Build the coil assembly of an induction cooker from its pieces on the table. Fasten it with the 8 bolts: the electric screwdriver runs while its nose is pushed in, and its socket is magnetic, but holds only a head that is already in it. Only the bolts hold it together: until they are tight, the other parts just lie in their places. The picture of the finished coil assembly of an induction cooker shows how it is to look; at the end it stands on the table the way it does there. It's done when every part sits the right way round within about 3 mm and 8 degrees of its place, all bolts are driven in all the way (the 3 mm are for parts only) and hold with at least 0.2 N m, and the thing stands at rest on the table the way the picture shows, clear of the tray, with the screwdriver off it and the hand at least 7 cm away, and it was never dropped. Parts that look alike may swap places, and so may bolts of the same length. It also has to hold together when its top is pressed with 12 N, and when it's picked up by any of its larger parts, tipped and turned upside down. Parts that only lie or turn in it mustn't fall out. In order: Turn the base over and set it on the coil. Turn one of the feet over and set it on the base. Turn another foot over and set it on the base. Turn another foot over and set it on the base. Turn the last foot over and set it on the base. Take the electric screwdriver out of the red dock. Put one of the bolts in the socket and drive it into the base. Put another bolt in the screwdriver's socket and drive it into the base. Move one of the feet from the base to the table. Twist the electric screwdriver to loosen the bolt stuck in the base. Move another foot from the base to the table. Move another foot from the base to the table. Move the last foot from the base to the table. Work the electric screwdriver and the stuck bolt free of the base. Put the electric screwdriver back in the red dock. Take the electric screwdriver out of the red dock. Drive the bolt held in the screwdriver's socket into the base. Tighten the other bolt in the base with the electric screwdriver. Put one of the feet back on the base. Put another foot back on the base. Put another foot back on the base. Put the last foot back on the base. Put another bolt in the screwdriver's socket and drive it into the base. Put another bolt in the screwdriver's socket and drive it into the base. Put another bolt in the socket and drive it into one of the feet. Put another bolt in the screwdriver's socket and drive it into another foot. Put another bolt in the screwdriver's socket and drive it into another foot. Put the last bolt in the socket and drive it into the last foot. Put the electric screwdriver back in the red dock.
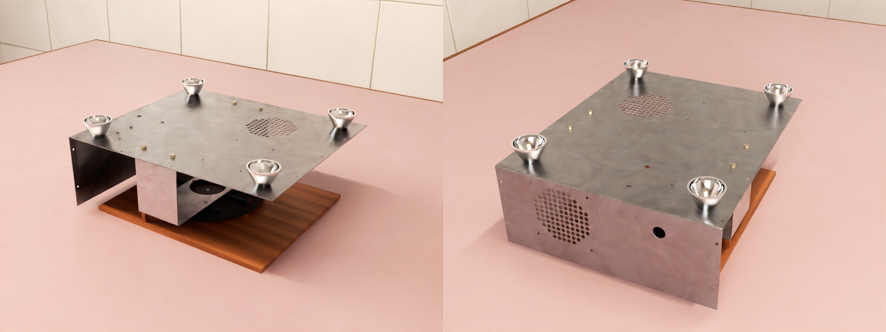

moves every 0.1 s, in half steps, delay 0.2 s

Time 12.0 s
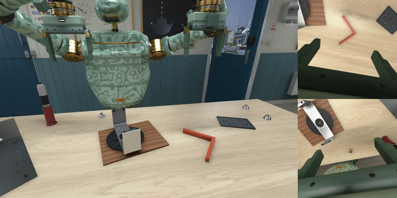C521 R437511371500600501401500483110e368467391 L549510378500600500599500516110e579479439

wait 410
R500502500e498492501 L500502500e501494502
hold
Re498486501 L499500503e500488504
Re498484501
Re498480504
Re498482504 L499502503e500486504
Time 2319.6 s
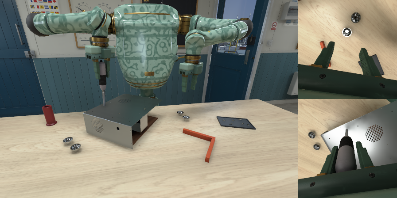C521 R451532399492600506560500580036e385477416 L548551411498600503580500559054e614482439

R501500502499474498500
R502498503500470500500
R503498505500470500500
R502500503500468500500
R500498504500468500500
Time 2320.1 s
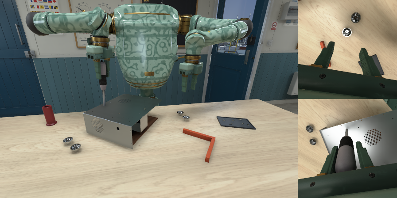C521 R451532400492600504542500591036e385476416 L548551411498600503580500559054e614482439

R500498504500468500500
R500498504500470500500
R502498503500480500500
hold
hold
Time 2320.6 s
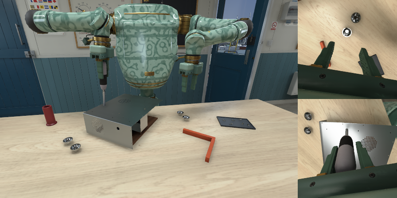C521 R451532401491600501515500599036e385474415 L548551411498600503580500559054e614482439

hold
hold
hold
hold
hold
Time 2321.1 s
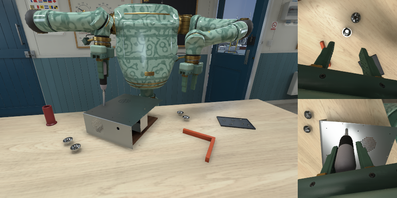C521 R451532401491600501515500599036e385474415 L548551411498600503580500559054e614482439

hold
hold
hold
R499500503500494500500
R499500503500480500500
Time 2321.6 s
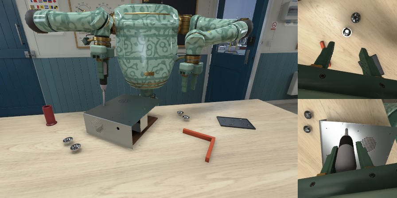C521 R451532401491600501515500599036e385474415 L548551411498600503580500559054e614482439

R499500503500470500500
R500500504500468500500
R500500504500470500500
R499500503500470500500
R499500503500468500500
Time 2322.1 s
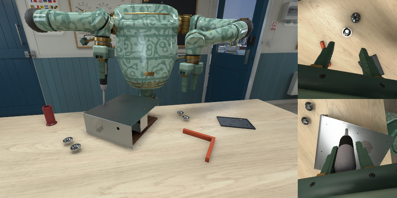C521 R451532402491600499487500599036e385473416 L548551411498600503580500559054e614482439

R500500504500468500500
R499498503500476500500
R499498503500488500500
hold
hold
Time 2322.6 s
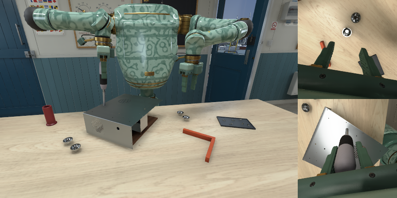C521 R451532402492600497467500594036e385472416 L548551411498600503580500559054e614482439

hold
hold
hold
hold
hold
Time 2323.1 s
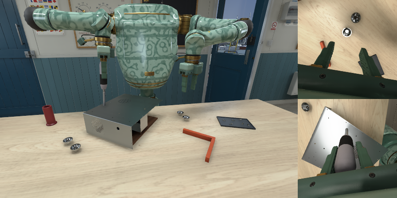C521 R451532402492600497467500594036e385472416 L548551411498600503580500559054e614482439

hold
hold
R500498500500498500500
R498498501500488500500
R499500503498476501500
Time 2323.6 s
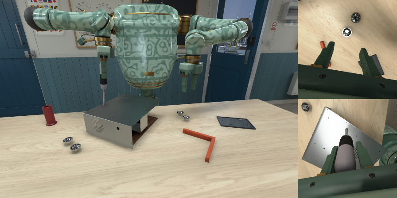C521 R451532402492600497465500594036e385472416 L548551411498600503580500559054e614482439

R499500503498470501500
R498498504500468500500
R498498504500468500500
R498500504500468500500
R498500504500468500500
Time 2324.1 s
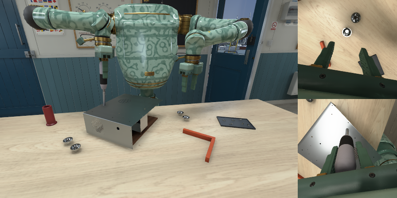C521 R451532403493600494442500581036e384470417 L548551411498600503580500559054e614482439

R498498504500470500500
R497498502500482500500
R498500501500494500500
hold
hold
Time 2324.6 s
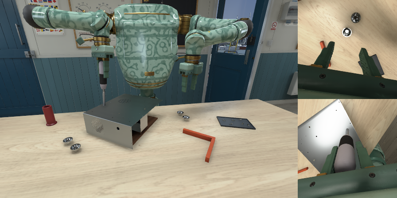C521 R450532403494600493426500568036e382469418 L548551411498600503580500559054e614482439

hold
hold
hold
hold
hold
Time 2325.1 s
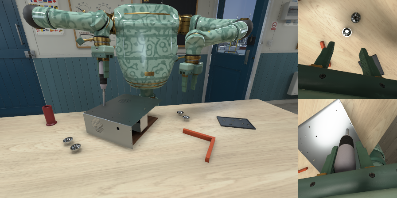C521 R450532403494600493426500568036e382469418 L548551411498600503580500559054e614482439

hold
hold
R499498503500494500500
R499496503500482500500
R498496504502472499500
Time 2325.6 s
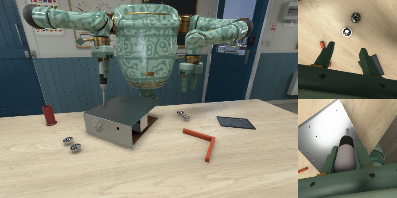C521 R450532403494600493424500565036e382469418 L548551411498600503580500559054e614482439

R498498504502468499500
R498498501500468500500
R498498501498470501500
R497498502500470500500
R497500502500468500500
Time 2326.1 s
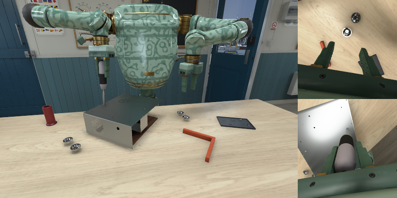C521 R450532404497600492408500540036e381468420 L548551411498600503580500559054e614482439

R497500502500474500500
R498498501500486500500
hold
hold
hold
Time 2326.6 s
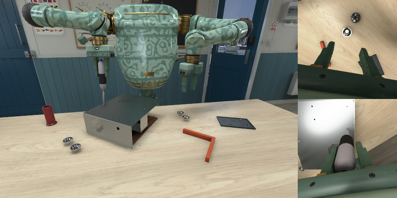C521 R449532404498600492403500525036e380467421 L548551411498600503580500559054e614482439

hold
hold
hold
hold
hold
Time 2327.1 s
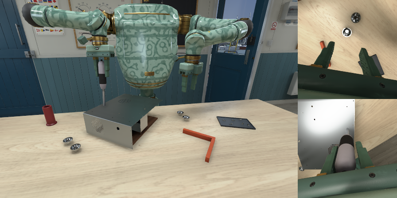C521 R449532404498600492403500525036e380467421 L548551411498600503580500559054e614482439

hold
hold
R499500503500490500500
R498500504500478500500
R497500502500472500500
